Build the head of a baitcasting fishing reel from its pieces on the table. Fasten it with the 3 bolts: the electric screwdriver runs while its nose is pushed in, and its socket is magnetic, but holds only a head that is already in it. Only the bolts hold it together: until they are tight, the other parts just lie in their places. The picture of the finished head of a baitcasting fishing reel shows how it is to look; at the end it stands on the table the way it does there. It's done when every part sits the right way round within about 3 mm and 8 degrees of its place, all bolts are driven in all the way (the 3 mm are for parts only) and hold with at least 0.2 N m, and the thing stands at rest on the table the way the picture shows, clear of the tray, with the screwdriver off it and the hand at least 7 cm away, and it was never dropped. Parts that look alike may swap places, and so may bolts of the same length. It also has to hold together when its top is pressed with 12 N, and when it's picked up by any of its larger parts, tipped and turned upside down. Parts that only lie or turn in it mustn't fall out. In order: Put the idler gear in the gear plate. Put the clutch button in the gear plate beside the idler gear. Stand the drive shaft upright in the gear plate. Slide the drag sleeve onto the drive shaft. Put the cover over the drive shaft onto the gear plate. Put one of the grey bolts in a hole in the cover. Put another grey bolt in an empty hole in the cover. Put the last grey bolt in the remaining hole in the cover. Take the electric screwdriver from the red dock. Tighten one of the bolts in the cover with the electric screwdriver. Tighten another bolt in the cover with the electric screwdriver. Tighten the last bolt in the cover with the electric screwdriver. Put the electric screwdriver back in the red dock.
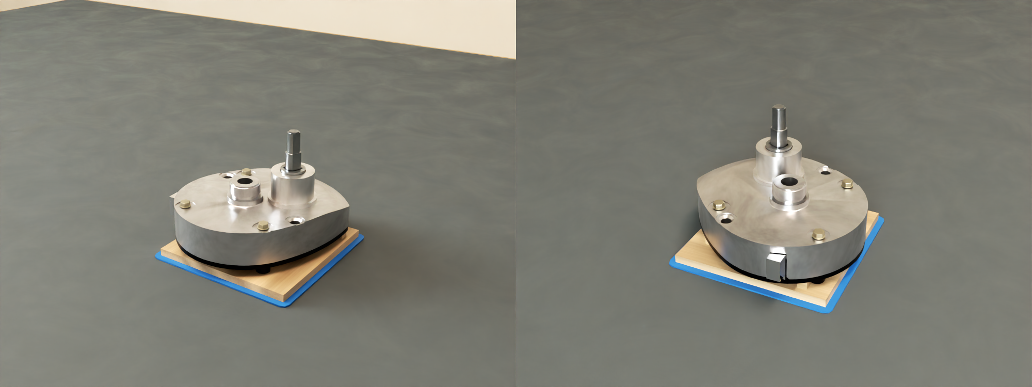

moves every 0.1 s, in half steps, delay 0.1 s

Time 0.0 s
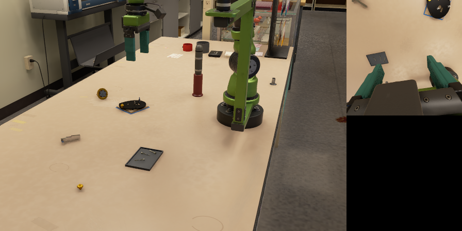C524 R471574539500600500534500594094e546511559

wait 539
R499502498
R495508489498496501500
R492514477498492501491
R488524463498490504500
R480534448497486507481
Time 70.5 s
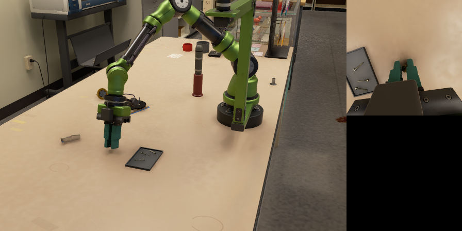C524 R451637501491595469411506545015e503536560

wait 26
R500502500
R500504500499500498500
R499504498
R499504498499500498515
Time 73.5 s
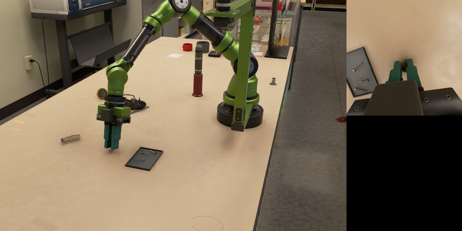C524 R451638501491595469411507545015e503536560

hold
hold
hold
hold
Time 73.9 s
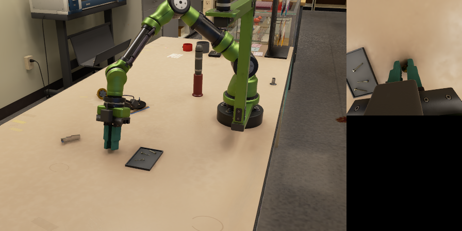C524 R451638501492595469411507545023e502537560

hold
hold
R501494502
R501486502
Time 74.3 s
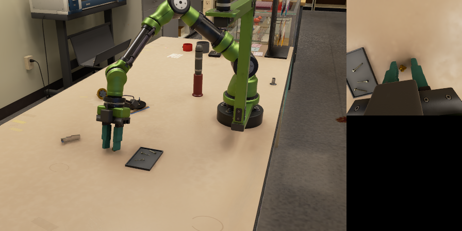C524 R451638501492595469411507545030e502537560

R501476504
R500468507
R500470507
R501480504
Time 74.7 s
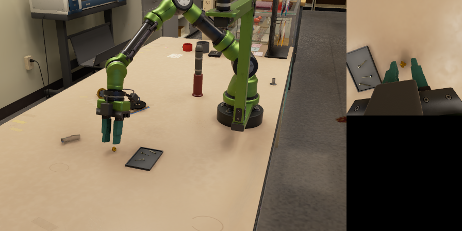C524 R451633502492595469411507545030e504534562

R501490502
hold
R500500500
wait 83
R500500500501504497500
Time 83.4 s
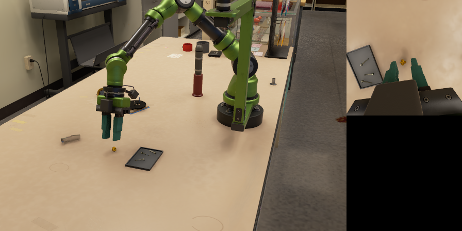C524 R451631503492595469411507545030e505533562

R502500499501512494500
R502502499502526492500
R502504499506542487500
R503504498508554483500
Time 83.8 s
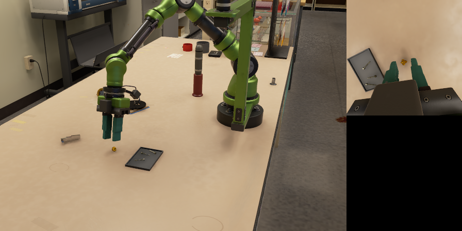C524 R451631503493595471419511558030e506533560

R503502498507560481500
R503502498508562483500
R505504497508562483500e505500471
R505504497507562486500
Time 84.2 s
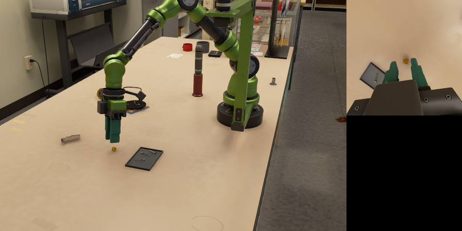C524 R452632502495598480455516588030e508532552

R503506498508564487500
R505504497508564487504
R505504497510564489500
R505504497511564491500
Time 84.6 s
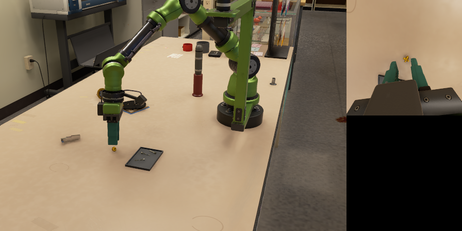C524 R453633502497599488504512599030e509532545

R505504497512564492500
R503504498510560493500
R503504498508554495500
R503506498508540497500
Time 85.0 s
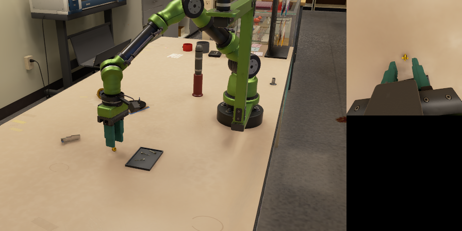C524 R454634501499600497549503587034e511534537

R502508499504524499500
R500510500502512499494
R500512500
R500512500
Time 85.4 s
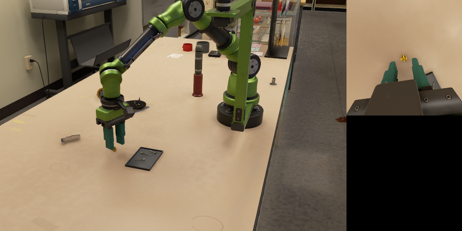C524 R454636501500600500563500577031e511535534

R500514500
R500514500
R500514500
R500512500
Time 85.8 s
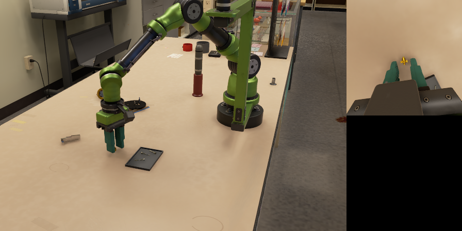C524 R454639501500600500563500578028e510537533

R500508500
R500504500
hold
hold
hold
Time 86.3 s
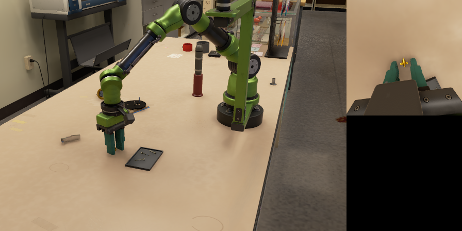C524 R454640501500600500563500578028e509538533

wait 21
R502502499500502500500
R502502499501502502492
hold
hold
hold
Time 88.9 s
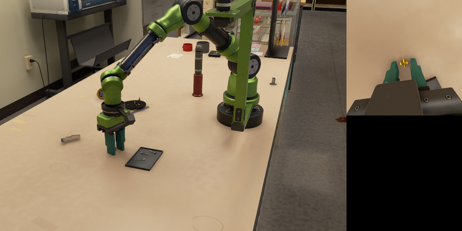C524 R455640500499600500564500577028e510538533

R500500500500500500492
hold
R500500500500500500494
hold
R500500500500500500494
R500496500
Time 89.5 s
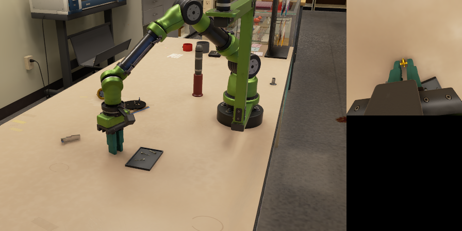C524 R455640500499600500564500577015e510538532

R501492502
R501482502
R500472500
R500470500
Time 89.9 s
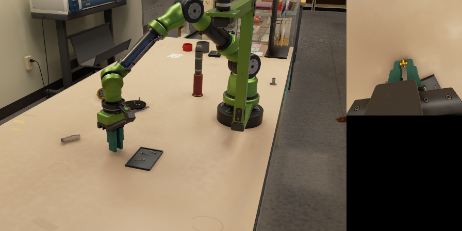C524 R455637501499600500564500577015e510536533

R500476500
R500484500
hold
hold
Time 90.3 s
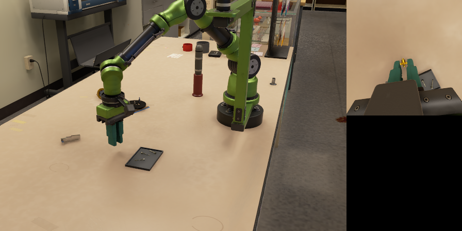C524 R455633501499600500564500577015e512534534

hold
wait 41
R500500500496504498500
R497500499491506497500
R497500499483510492500
